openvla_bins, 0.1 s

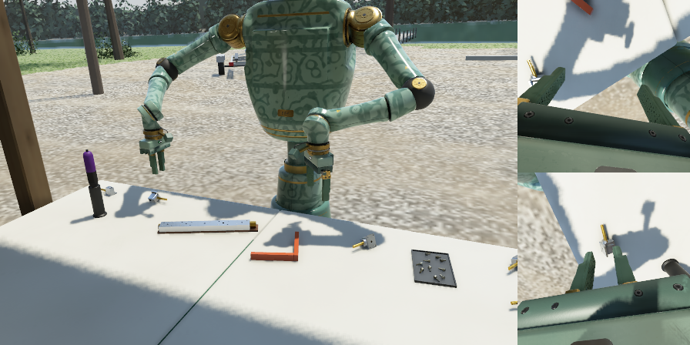R -366 -12 1443, 4 93 36, -45 34 -83, 28. L 182 52 1222, 5 93 36, -25 -34 91, 110. Base. Camera 618, -4 -93 -35

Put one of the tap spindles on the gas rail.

128 131 129 128 128 128 65 128 132 129 128 128 128 255 128 128 128
